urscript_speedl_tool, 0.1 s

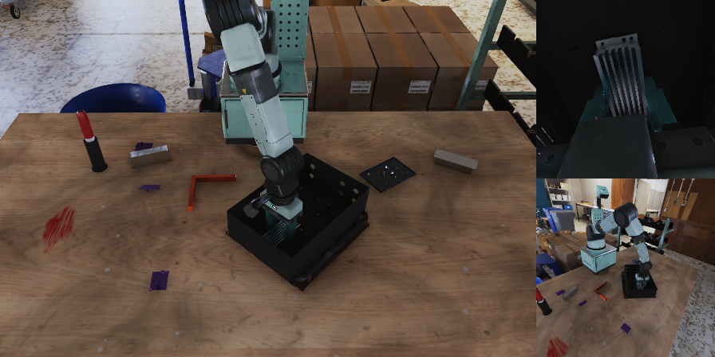R 32 840 721, 0 100 0, 73 -1 -68, 46. Camera 897, 0 67 74, 100 0 0

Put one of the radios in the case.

speedl(in_tool([0.004, -0.004, 0.020, 0.00, 0.00, 0.00]), a=5)
rq_move(158)
